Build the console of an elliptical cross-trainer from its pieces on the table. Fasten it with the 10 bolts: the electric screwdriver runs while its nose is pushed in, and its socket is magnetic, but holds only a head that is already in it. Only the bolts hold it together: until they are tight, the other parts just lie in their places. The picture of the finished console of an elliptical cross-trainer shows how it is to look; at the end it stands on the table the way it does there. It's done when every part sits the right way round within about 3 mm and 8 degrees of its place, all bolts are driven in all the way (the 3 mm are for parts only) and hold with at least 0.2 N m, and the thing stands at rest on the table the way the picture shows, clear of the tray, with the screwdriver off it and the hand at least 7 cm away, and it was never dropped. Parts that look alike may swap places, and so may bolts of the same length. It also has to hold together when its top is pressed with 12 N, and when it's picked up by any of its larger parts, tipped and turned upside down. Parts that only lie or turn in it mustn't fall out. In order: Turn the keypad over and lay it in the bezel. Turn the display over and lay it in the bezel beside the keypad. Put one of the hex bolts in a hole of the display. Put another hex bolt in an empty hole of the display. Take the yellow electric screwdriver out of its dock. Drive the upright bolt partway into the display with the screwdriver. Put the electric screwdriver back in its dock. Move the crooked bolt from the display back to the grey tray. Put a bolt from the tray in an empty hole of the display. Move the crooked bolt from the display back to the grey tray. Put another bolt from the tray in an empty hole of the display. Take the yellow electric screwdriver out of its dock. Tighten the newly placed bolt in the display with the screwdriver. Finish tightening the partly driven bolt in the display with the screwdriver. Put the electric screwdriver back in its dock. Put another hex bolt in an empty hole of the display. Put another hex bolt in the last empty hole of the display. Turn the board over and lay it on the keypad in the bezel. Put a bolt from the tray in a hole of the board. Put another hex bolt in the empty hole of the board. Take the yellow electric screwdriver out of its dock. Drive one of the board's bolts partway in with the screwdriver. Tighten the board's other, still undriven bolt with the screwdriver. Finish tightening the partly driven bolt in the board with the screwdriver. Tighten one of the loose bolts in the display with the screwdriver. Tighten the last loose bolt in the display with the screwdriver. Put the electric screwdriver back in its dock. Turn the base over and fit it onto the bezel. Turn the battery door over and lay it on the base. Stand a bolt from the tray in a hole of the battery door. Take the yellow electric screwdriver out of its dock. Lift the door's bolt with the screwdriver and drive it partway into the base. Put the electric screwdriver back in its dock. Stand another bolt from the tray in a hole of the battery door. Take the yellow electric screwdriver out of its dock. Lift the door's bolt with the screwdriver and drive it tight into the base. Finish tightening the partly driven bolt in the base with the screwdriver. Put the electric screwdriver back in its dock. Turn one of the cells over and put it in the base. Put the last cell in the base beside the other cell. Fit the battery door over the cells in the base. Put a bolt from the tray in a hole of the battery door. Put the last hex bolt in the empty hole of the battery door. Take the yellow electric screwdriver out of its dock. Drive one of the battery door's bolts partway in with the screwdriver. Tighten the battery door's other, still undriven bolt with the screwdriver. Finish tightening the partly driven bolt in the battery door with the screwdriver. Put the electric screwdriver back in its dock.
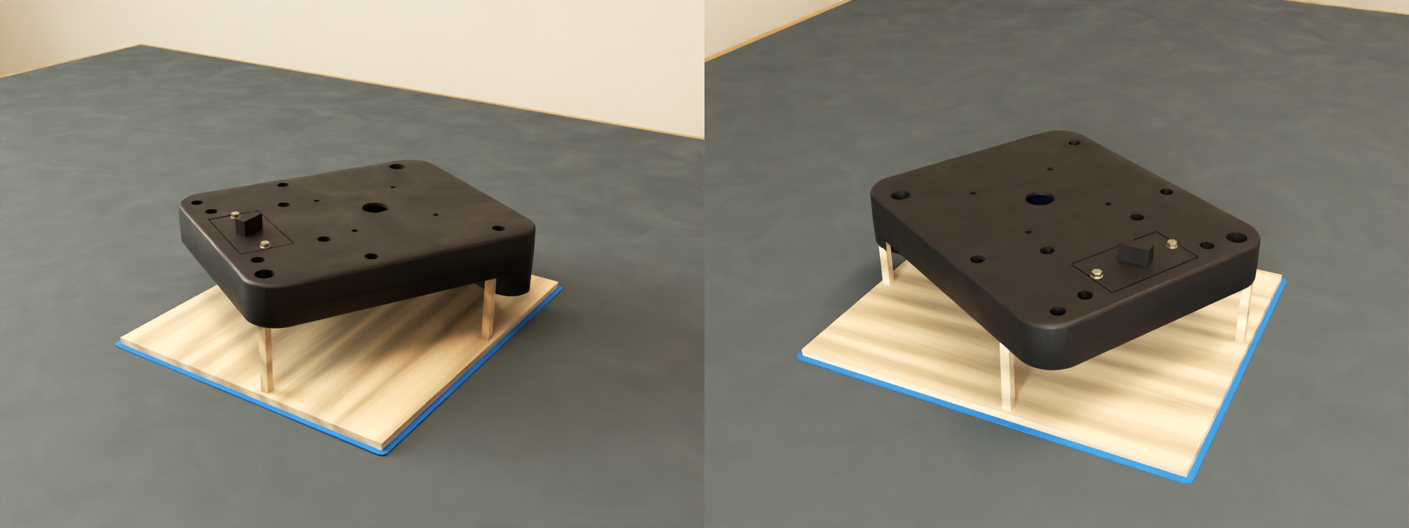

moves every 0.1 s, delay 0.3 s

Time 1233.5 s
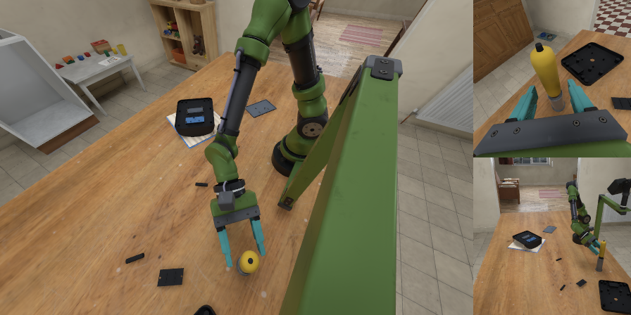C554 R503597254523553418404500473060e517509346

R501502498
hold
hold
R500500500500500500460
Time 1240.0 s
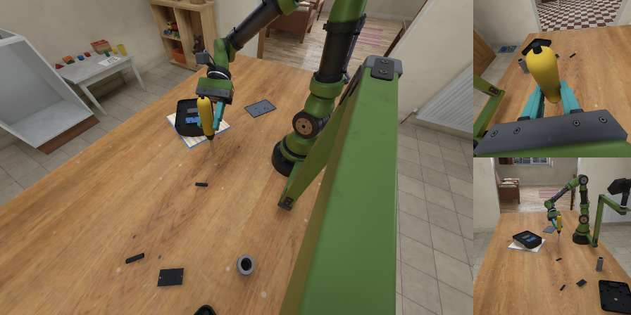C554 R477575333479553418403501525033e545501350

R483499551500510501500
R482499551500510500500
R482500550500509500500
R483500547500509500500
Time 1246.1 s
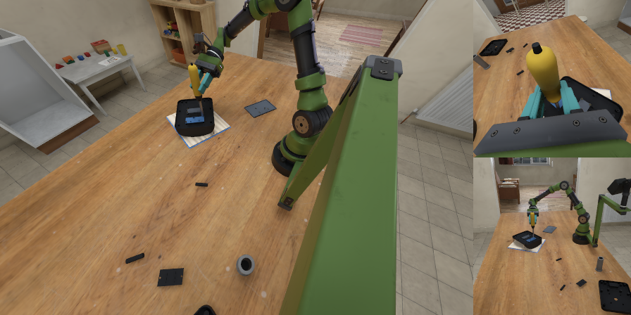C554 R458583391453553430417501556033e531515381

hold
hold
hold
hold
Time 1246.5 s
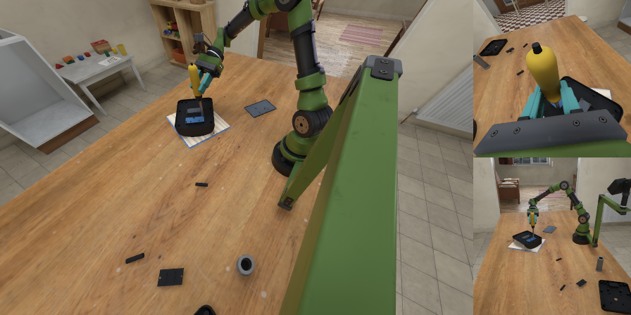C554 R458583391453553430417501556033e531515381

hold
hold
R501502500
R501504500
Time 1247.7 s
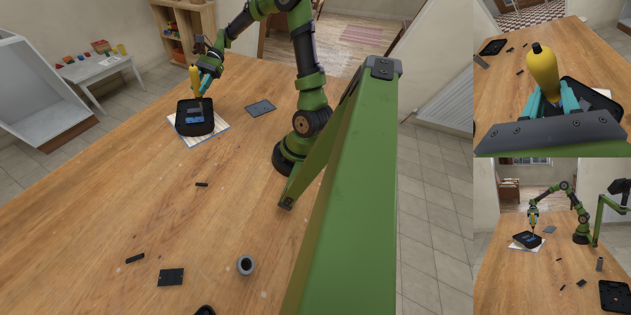C554 R459584391452552429417500556033e531515381

hold
hold
hold
hold
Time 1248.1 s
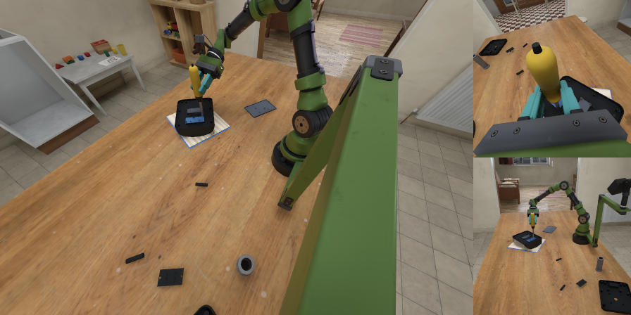C554 R459584391452552429417500556033e531515381

hold
hold
R500501500
R500499500
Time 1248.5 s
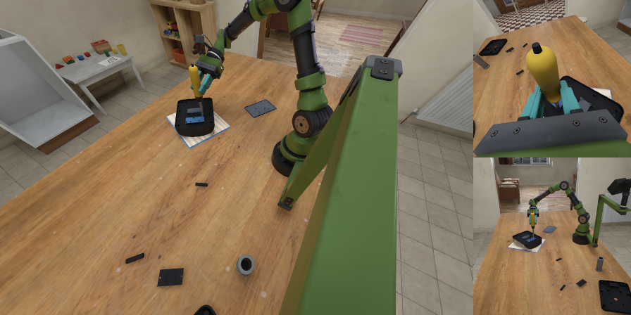C554 R459584391452552429417500556033e531515381

R500499499
hold
R500500500
hold
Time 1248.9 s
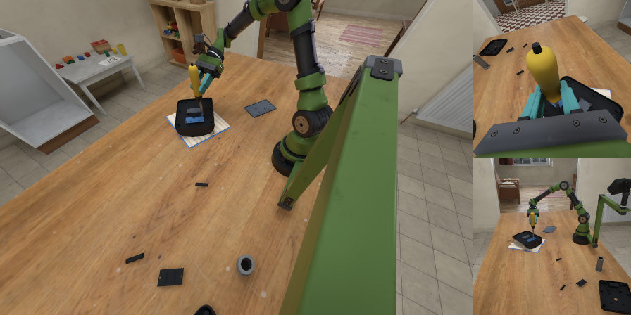C554 R459583391452553430417500556033e531515381

hold
hold
hold
hold
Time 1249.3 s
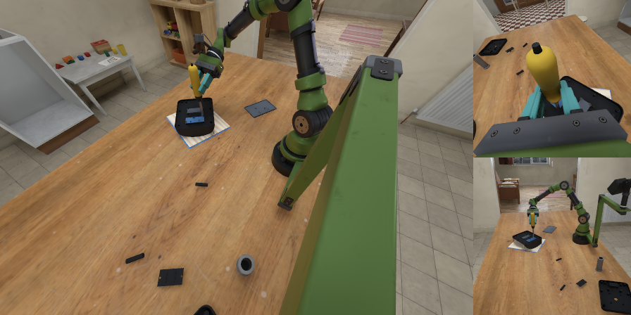C554 R459583391452553430417500556033e531514381

hold
hold
hold
hold
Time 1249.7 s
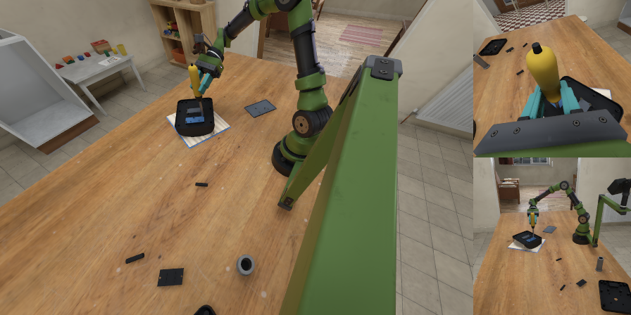C554 R459583391452553430417500556033e531514381

hold
hold
hold
hold
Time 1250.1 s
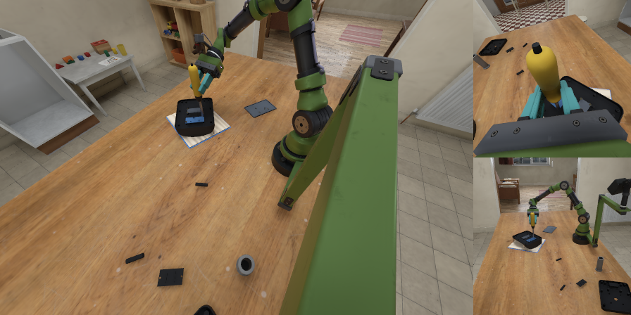C554 R459583391452553430417500556033e531514381

hold
hold
hold
hold
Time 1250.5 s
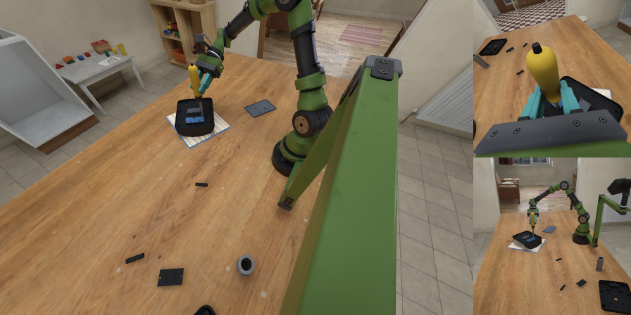C554 R459583391452553430417500556033e531514381

hold
R500497500
R500488500
R500482501
R500488501
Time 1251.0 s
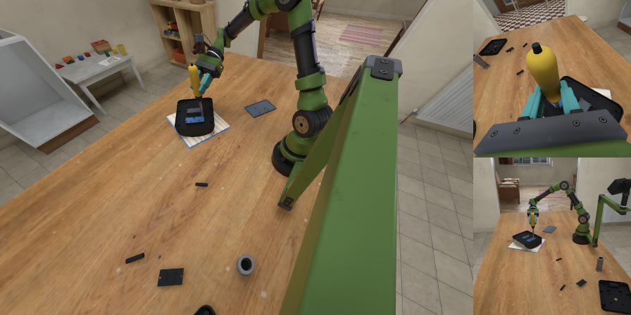C554 R459583391452553430417500556033e531514381

R500496500
hold
hold
hold
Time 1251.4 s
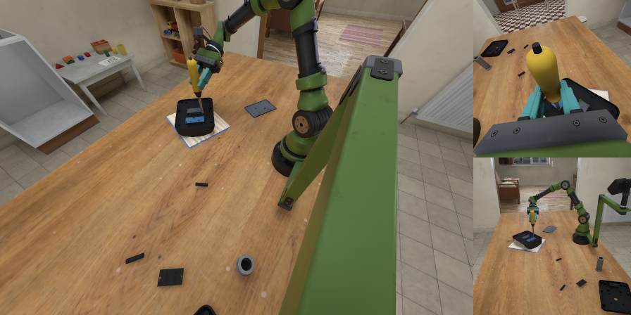C554 R459579391453554430417501556033e532513379

hold
hold
hold
hold
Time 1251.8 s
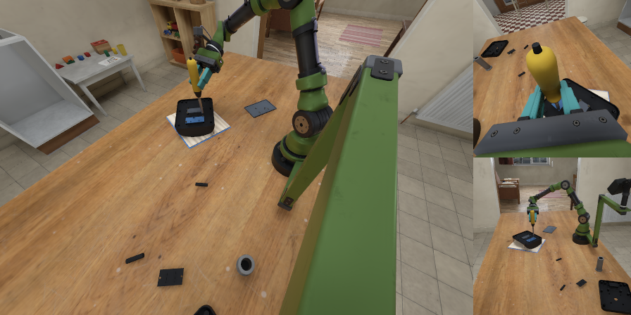C554 R459579391453553430417501556033e532513379

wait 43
R499498499
R495498497
R490498493
R482499486
R475499481
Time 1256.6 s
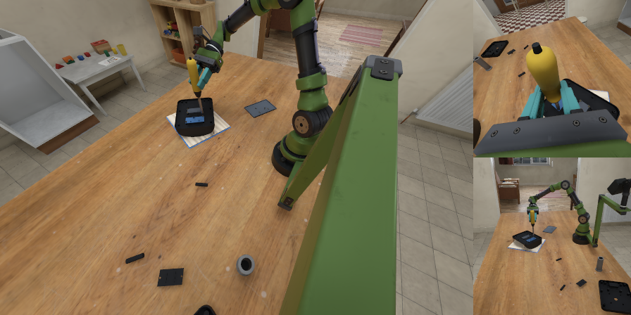C554 R458578390453553430417501556033e532513379

R472500480
R474500482500500501500
R481500486
R488500491
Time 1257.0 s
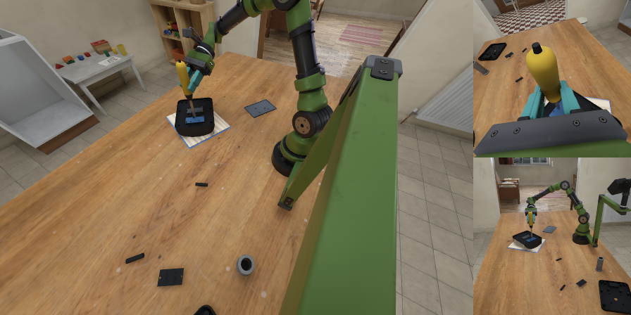C554 R449578384453553430417501556033e529513378

R493502495
R497504498
R499504499
R500503500500500500500
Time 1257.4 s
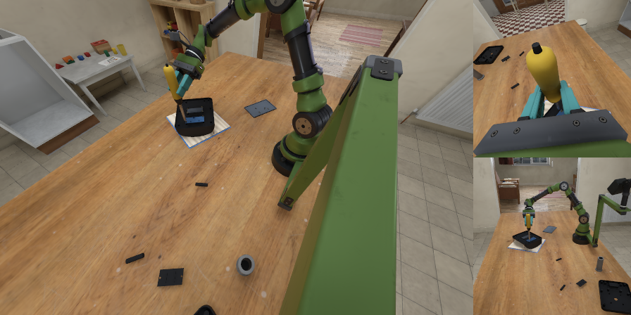C554 R442579378453553430417500556033e525514376

hold
hold
hold
hold
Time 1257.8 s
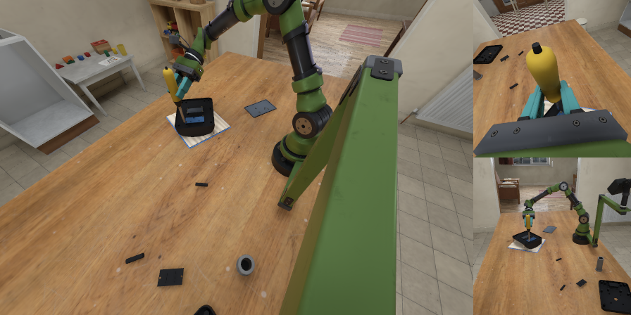C554 R441580378453553430417500556033e524515377

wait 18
R501500505498500501500
R503500512494500503500
R504501515491500504500
R504502514491500503500
R503502511493500502500
R502501507496500502500
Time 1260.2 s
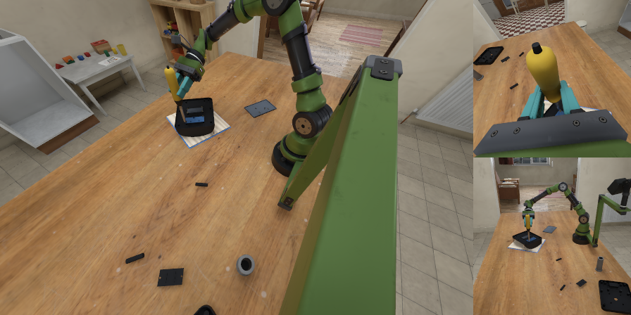C554 R442581380452550428417501556033e524517379

R501501504497500502500
R501500502
R501500501
R500500501499500500500
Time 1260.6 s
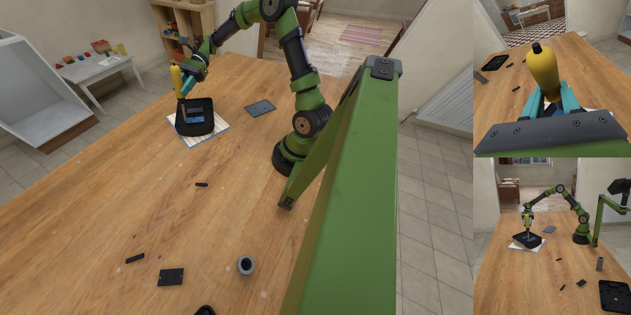C554 R443582385450540423417503556033e524521385

hold
R500499500
hold
hold
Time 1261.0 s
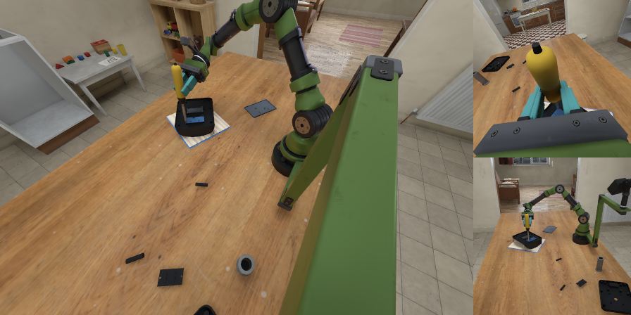C554 R443582386450538422417504556033e524522387

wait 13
R500500501
hold
R500501501
hold
hold
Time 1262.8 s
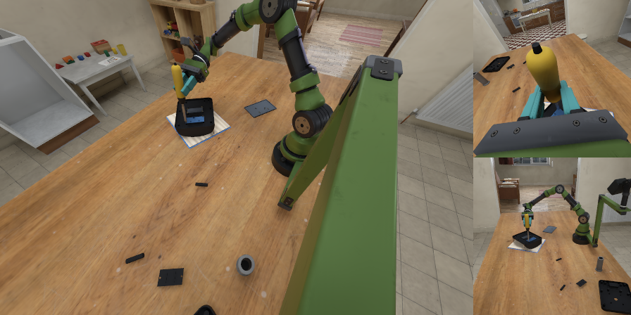C554 R443582386450538422417504556033e524522387

R500501500
R500502500
R500502500
R501504499
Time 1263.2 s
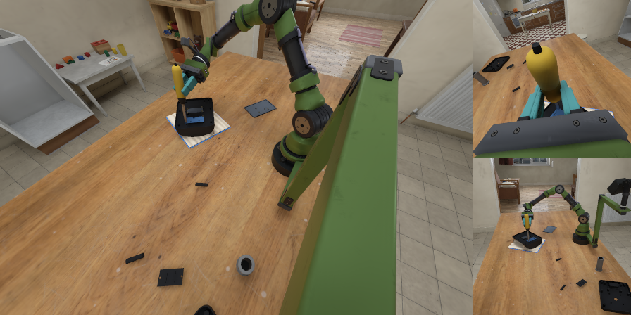C554 R443582386450538422417504556033e524522387

R501505499
R501505499
hold
hold
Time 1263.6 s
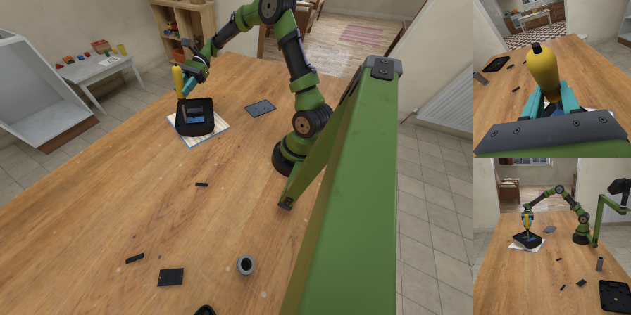C554 R444583386450538422417504556033e524523387

R500502500
R500500501
hold
hold
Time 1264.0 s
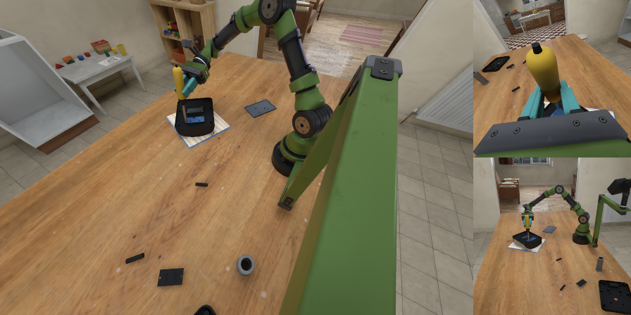C554 R444584386449537422417504556033e524523387

hold
hold
hold
hold
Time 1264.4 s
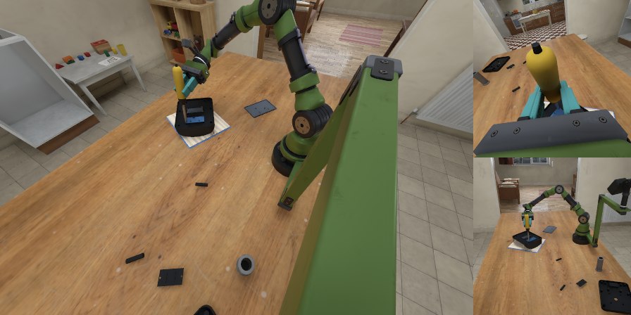C554 R444583386450537422417504556033e524523387

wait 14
R499501499502500499500
R497500496505500498500
R496500493507500497500
R496500491508500497500
R497501492508500498500
R498501493507500498500
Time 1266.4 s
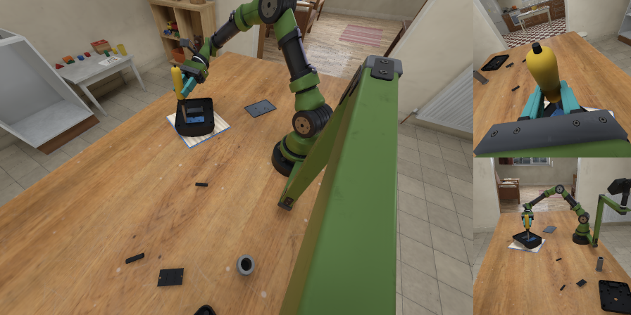C554 R443583385451541423417504556033e523522386

R498501495505500498500
R499502496504500499500
hold
R500501499502500500500
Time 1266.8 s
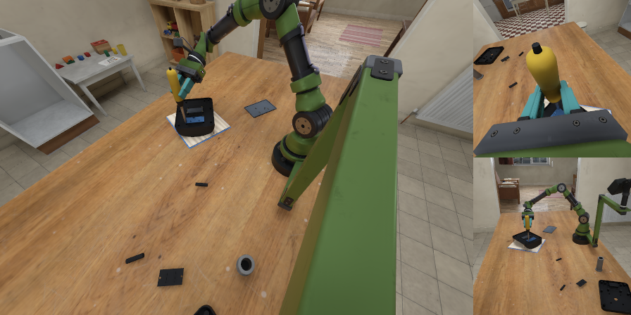C554 R442583382452551428417501556033e523518381

hold
hold
hold
hold
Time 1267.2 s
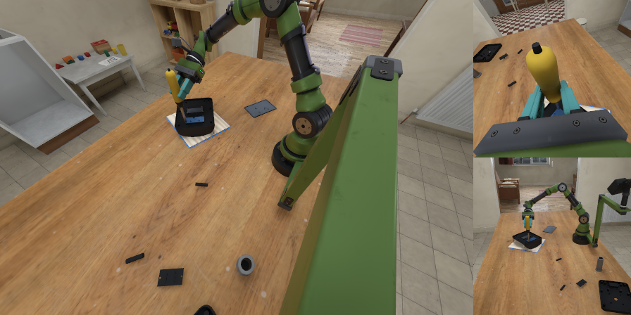C554 R441583381453553430417500556033e523517379

hold
hold
hold
hold
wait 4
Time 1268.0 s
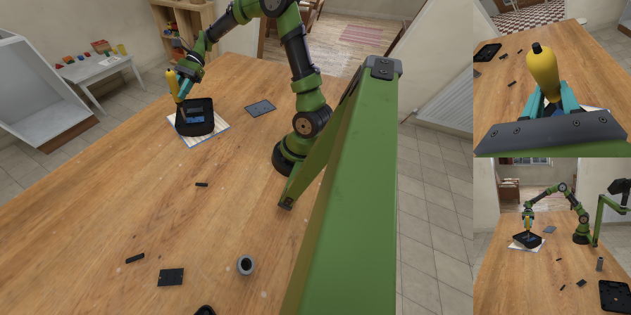C554 R441583381453553430417500556033e523517379

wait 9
R500502501
R500503501
R501505501
R501506501
R501505501
hold
R501504500
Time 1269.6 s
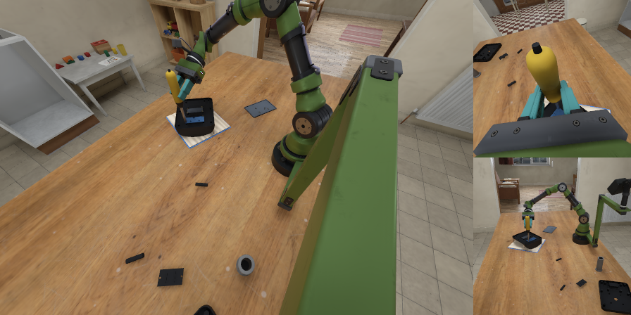C554 R441584381452553430417500556033e523517379

hold
hold
hold
R500504501
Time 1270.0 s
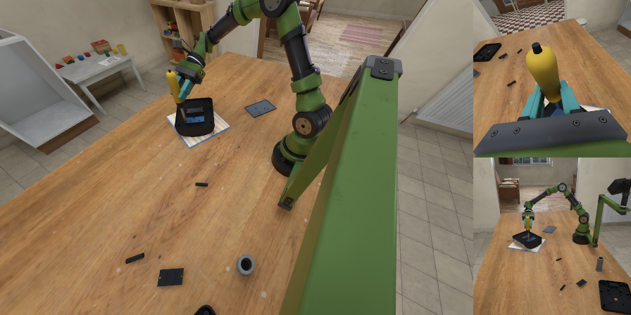C554 R442584381452553430417499556033e523517379

hold
hold
hold
hold
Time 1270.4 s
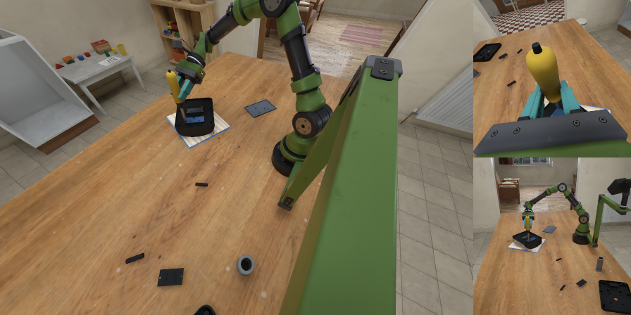C554 R441584381452552429417500556033e523517379

hold
R501502500
R500499500
R500498500
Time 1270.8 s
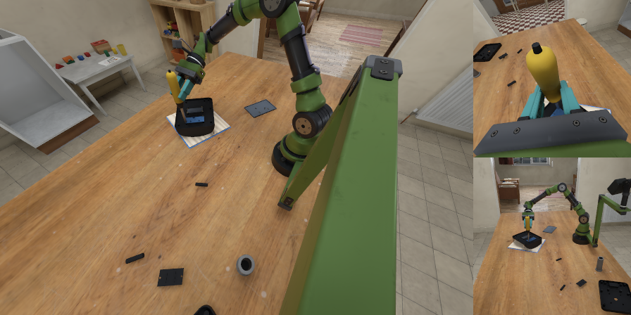C554 R441584381452552429417500556033e523517379

hold
hold
R500501500500500499500
hold
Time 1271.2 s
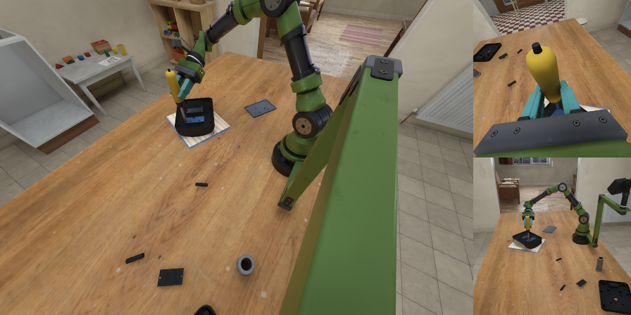C554 R441583381452553430417499556033e523517379

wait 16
R500502500
R500503501
R501505501
R501506500
R501505500
R501505500
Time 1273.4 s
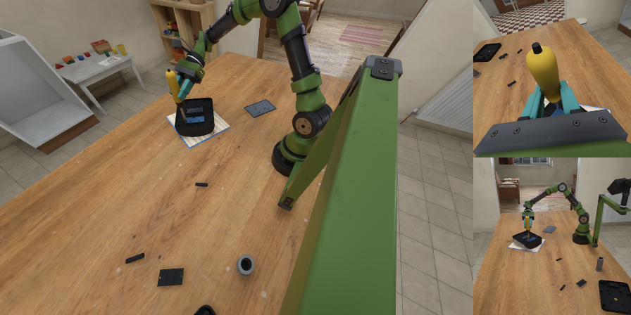C554 R441584381453553430417500556033e523517379

hold
hold
hold
R501504499
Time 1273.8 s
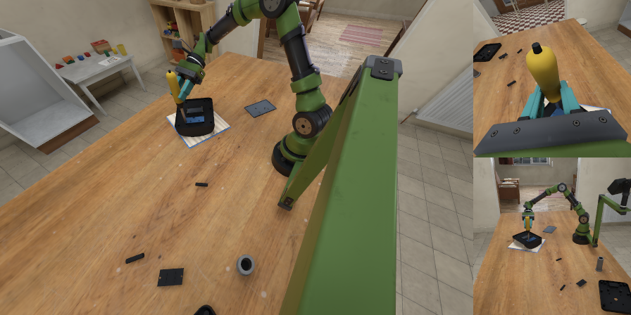C554 R441584381452552429417500556033e523517379

hold
hold
hold
R501504500
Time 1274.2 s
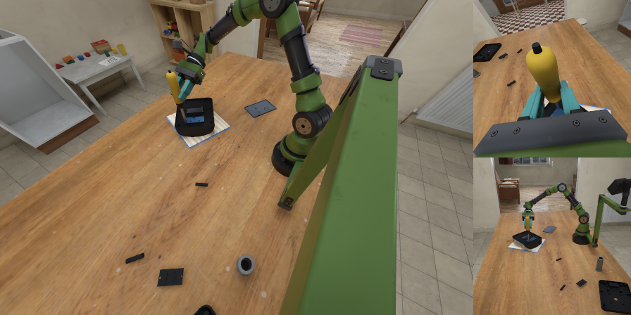C554 R441584381452552430417500556033e523517379

hold
hold
hold
R501504500
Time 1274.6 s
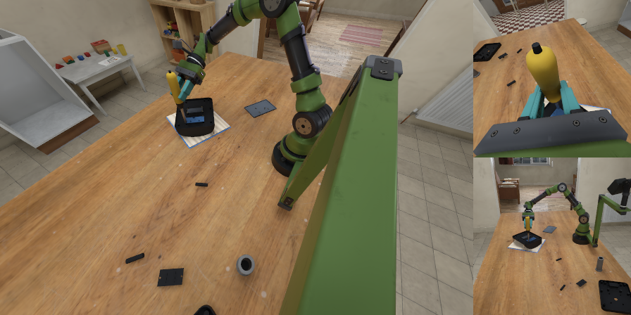C554 R442584381452553430417499556033e523517379

hold
hold
hold
R500504500
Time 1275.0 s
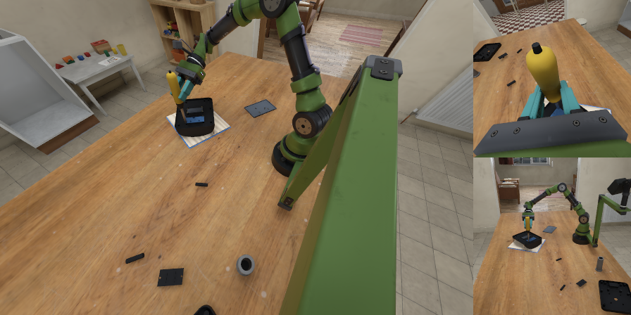C554 R442585381452552430417499556033e523517379

hold
hold
hold
hold
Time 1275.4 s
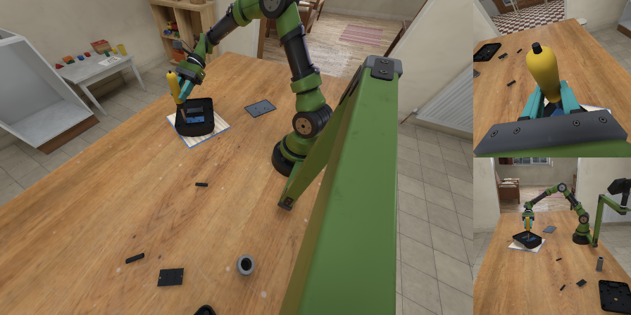C554 R441585381452552429417500556033e523517379

hold
R501504500
hold
hold
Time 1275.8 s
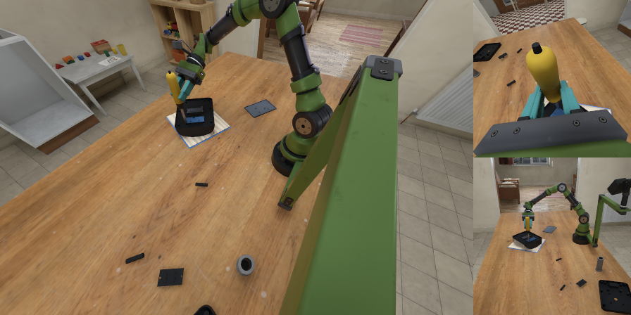C554 R441585381453553429417500556033e523517380

hold
hold
hold
hold
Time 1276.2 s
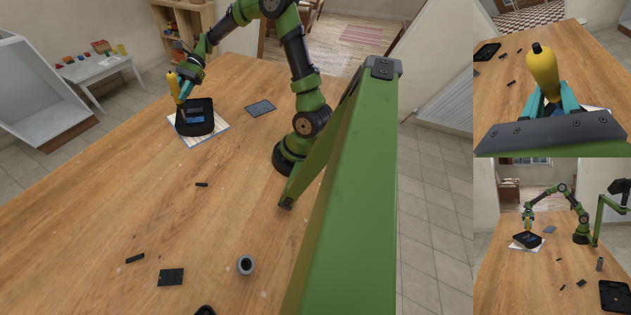C554 R441585381452552429417500556033e523517379

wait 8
R501503500
R501493500500498500500
R501483500500495500500
R500484499500496500500
R499489499
hold
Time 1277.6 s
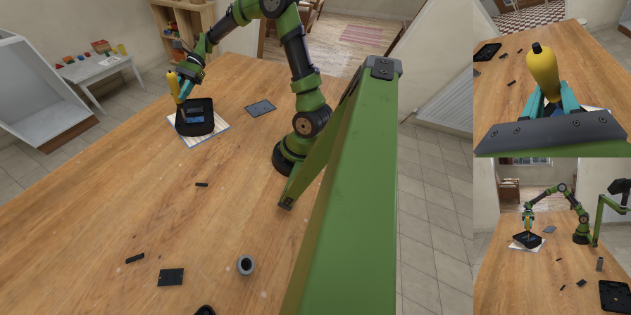C554 R442584381453552429416499555033e523517379

R500498500
hold
hold
hold
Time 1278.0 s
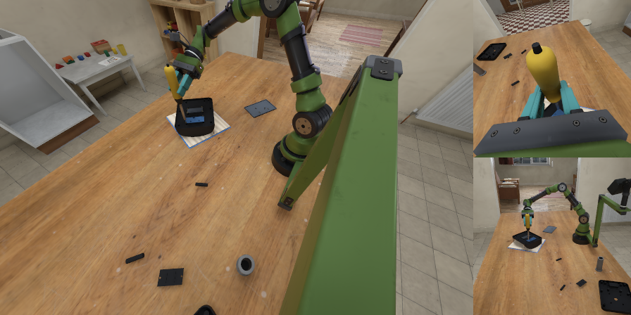C554 R442579381456553427414499552033e523517379

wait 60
R502499501
R506499504
R514498509
R523497514500499499500
R527498516
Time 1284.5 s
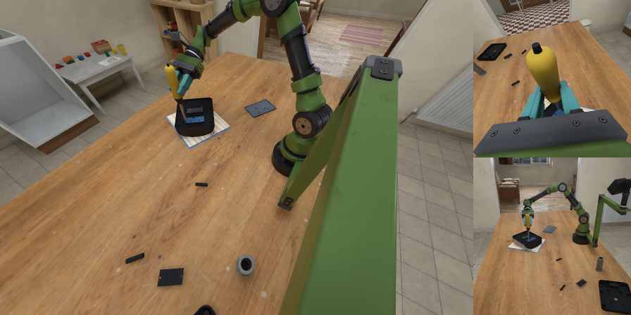C554 R443579381456552427414499552033e524517379

R526500514
R522501511500500500500
R516500508
R510502506
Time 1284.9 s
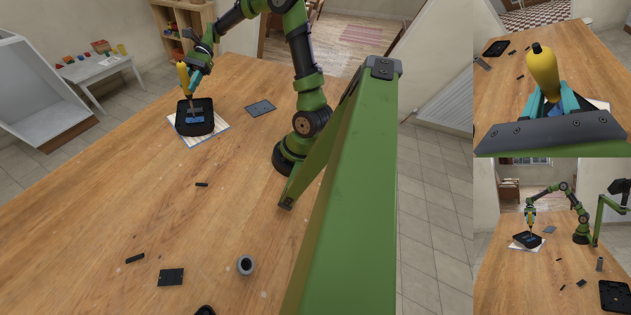C554 R452579387456553427414500551033e528515380

R505504504
R502506501
R500505500
hold
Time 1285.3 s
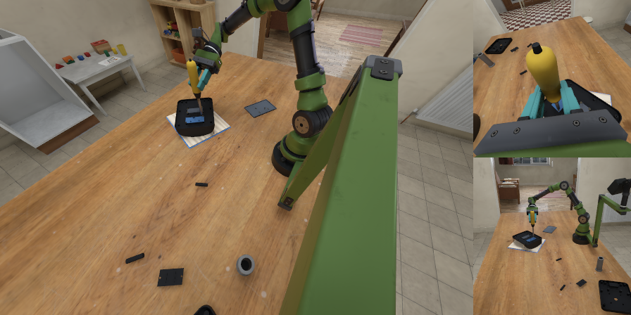C554 R458580390456553427414500551033e531515381

hold
hold
hold
hold
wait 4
